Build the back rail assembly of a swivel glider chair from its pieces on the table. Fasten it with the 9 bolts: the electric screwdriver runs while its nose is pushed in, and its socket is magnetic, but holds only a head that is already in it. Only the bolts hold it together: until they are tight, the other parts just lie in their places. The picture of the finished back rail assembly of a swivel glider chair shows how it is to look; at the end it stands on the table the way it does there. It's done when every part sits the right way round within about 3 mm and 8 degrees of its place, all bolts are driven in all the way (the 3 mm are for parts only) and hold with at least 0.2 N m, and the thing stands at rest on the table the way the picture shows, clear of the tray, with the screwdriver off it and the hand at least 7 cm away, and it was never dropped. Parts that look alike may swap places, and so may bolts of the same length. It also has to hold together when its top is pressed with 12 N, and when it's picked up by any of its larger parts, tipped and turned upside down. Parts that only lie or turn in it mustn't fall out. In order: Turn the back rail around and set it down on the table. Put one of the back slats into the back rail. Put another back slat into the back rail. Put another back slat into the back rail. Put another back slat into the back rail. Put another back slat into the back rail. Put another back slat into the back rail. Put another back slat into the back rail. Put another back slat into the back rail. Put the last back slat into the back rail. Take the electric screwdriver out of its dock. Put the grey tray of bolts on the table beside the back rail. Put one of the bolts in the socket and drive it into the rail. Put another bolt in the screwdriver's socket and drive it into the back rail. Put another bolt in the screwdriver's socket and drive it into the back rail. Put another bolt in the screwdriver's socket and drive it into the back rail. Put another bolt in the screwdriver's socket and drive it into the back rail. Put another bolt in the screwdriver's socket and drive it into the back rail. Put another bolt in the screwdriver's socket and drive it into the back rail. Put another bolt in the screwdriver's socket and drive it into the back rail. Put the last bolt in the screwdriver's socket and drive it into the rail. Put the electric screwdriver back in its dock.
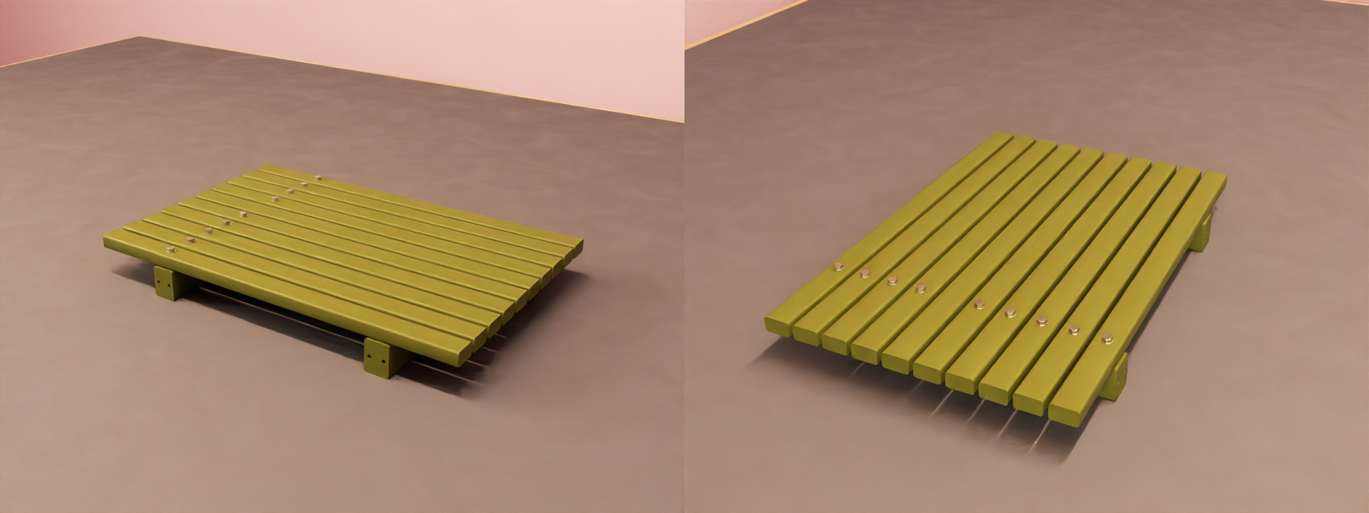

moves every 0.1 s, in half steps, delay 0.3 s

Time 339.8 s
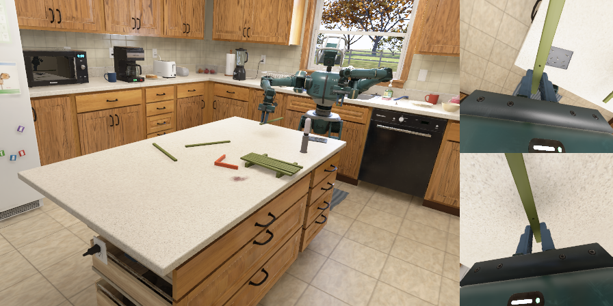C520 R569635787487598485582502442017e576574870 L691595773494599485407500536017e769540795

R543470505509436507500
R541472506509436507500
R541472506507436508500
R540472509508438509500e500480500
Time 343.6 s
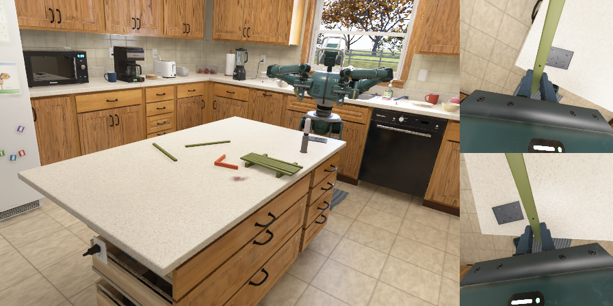C520 R629592797493598484407500536017e585552862 L692595773494599484407500537017e770541795

B504523491
B504526489
B504529488
B504530487
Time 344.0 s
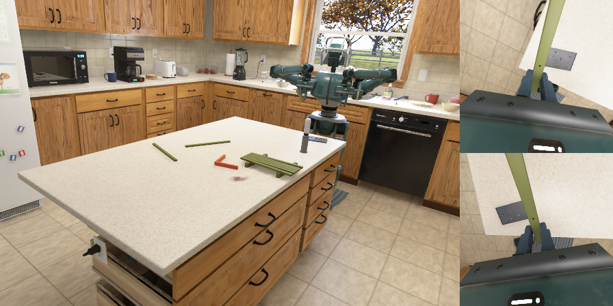C520 R634592795493598484408500539017e591552861 L696595769493599485408500539017e774541790

B505532486
B505534485
B506535485
B506537485
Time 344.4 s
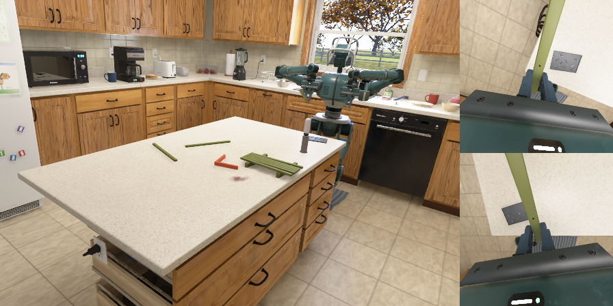C520 R642592791492598484409500542017e600552859 L703595763493599485410500543017e781541781

B506537484
B506538484
B506537484
B505537484
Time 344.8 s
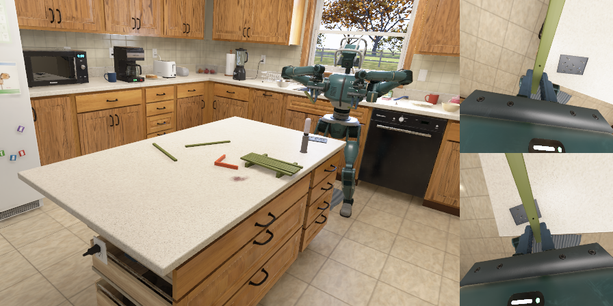C520 R651592786492598484411500546017e612552856 L710595754492599485412500547017e789541769

B505537484
B506536485
B506535485
B505533486
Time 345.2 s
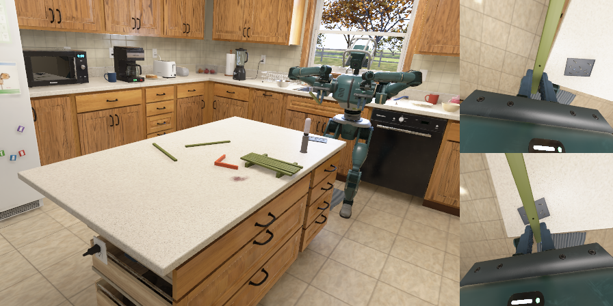C520 R660592780491598485414500551017e625552852 L718595746491599486414500551017e797541756

B504531487
B504529487
B504527488
B504525490
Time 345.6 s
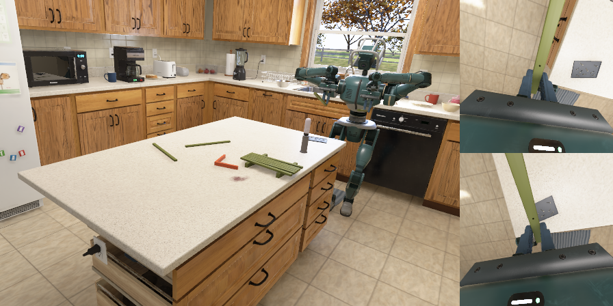C520 R668592774490598485416500555017e637552847 L724595737491599486417500555017e804541744

B504521491
B503518492
B502515494
B501512495
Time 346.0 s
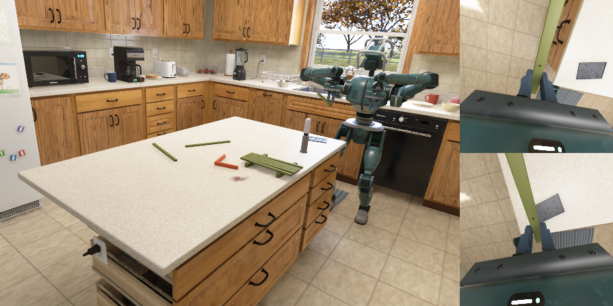C520 R674592770490598486418500557017e646552844 L729595731490599486418500558017e809541735

B501508496
B501505498
B500502499
B500502497
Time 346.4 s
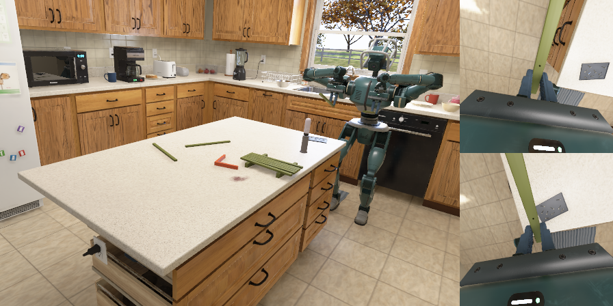C520 R677592767489598486419500559017e651552841 L731595727490599487420500559017e812541729

B500504492
B500507487
B500510483
B500513479
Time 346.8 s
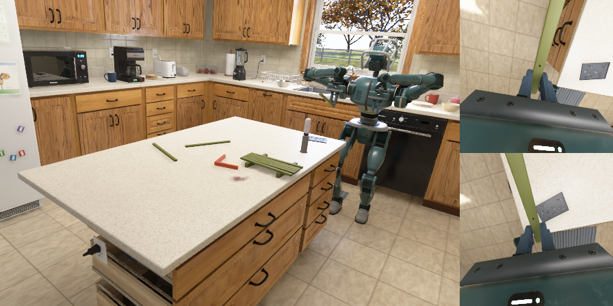C520 R677592767489598486420500560017e652552841 L731595727490599487420500560017e812541728

B501515475
B501517470
B501519466
B500522462
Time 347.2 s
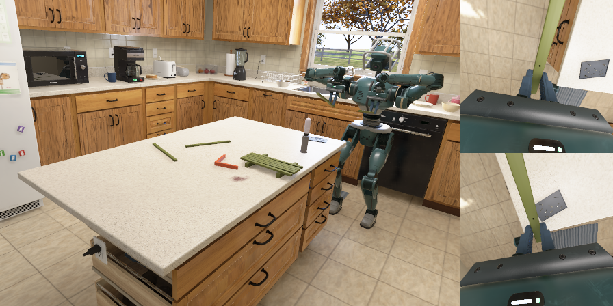C520 R677592770489598487423500564017e655552845 L728595727489599487424500565017e809541723

B501524459
B501526454
B501528451
B501529448
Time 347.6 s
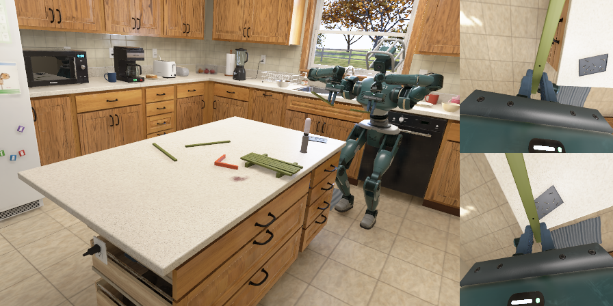C520 R677592776487598488431500572017e662552852 L723595727488599489431500573017e804541715

B502531445
B502533443
B502534441
B502535439
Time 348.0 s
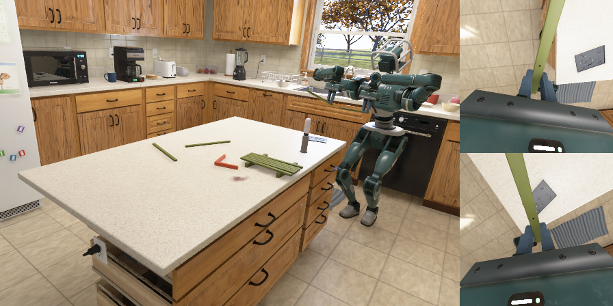C520 R677592784485598490443500582017e674553861 L715595728486599491443500582017e794541704

B502536437
B502537435
B502538433
B502538433
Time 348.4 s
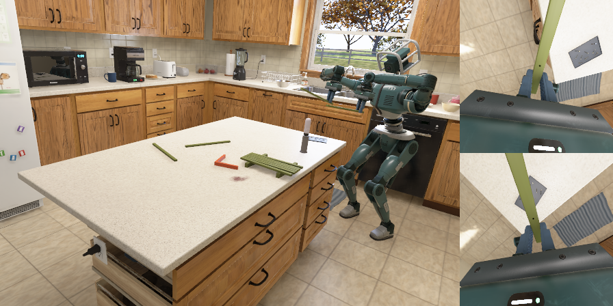C520 R679592792484598493459500591017e691552869 L707595731485599493459500591017e779541693

B503539431
B503539432
B503539431
B502539431
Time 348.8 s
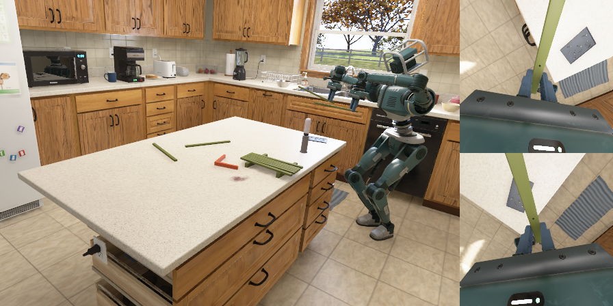C520 R684592802483598496479500598017e711553874 L698595736484599497479500598017e761541684

B502539432
B502539433
B502537435
B502536436
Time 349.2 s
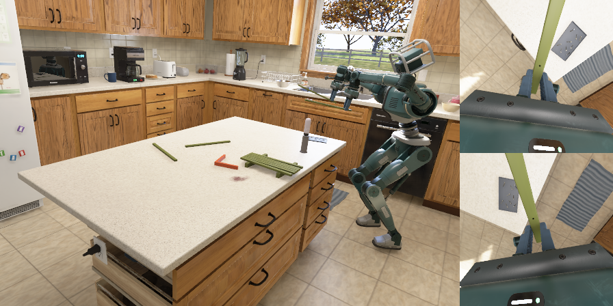C520 R690592811482598500500500600017e732552876 L690595743483599500501500600017e741541679

B502536437
B502535439
B502533442
B502532444
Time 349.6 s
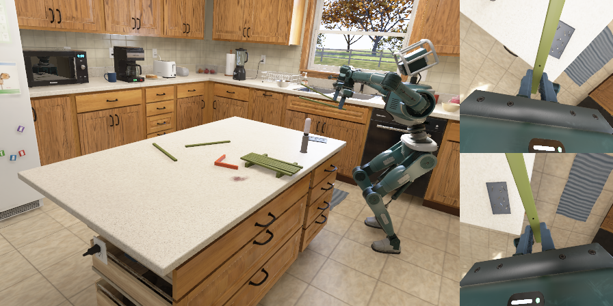C520 R698592817483598504520500598017e752552872 L684595751484599504521500598017e721541678

B502531446
B501529450
B501526454
B501524457
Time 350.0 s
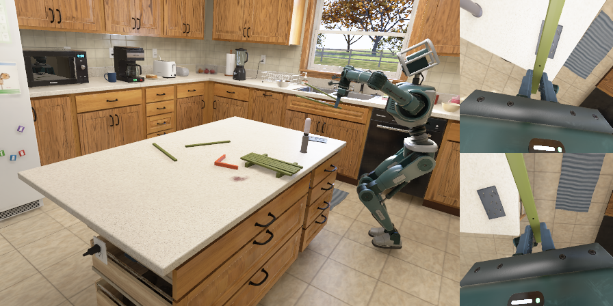C520 R705592822484598507537500593017e769552866 L680595759485599506538500593017e703541681

B501523460
B501521464
B501518468
B500516471
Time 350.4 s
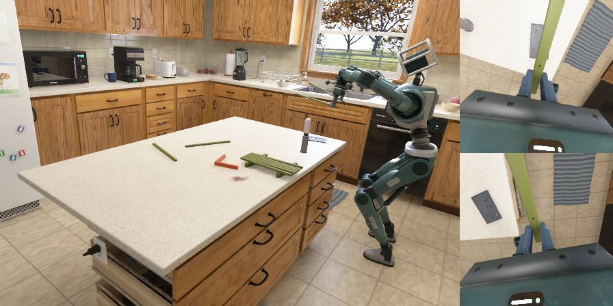C520 R712592824485598509550500587017e782552859 L678595766486599509551500586017e689541686

B500513476
B500511481
B500509485
B500506490
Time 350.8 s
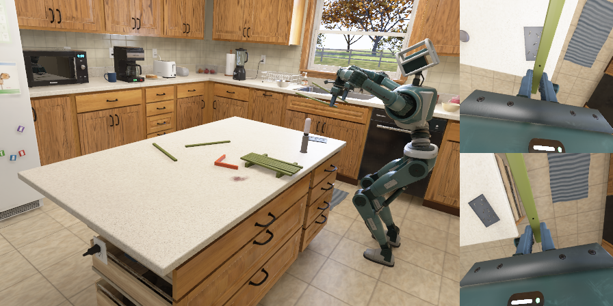C520 R717592826486598510558500581017e790552853 L677595771487599510559500581017e680541690

B500503494
hold
hold
hold
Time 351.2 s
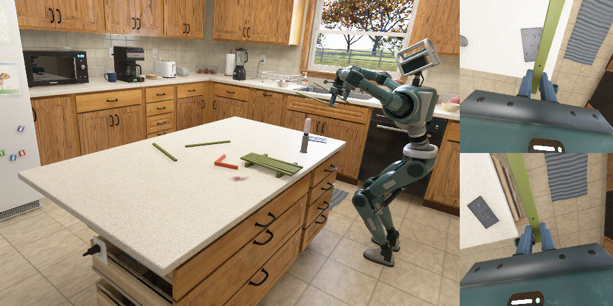C520 R719592826486598511561500579017e793552850 L677595773487599511562500579017e676541692

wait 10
B500502500
B500504500
B500505500
B500507500
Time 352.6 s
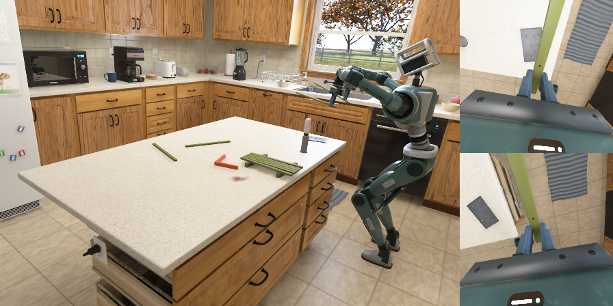C520 R719592826486598511562500579017e794552850 L677595773487599511562500578017e676541692

B500509500
B500511500
B499512500
B499514500
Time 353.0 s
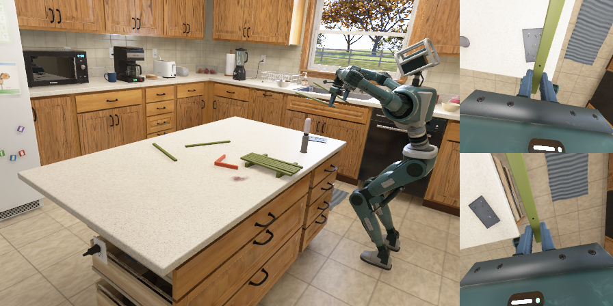C520 R717592824486598511562500579017e792552848 L676595771487599510562500578017e674541691

B500516501
B500518501
B500519500
B499520500
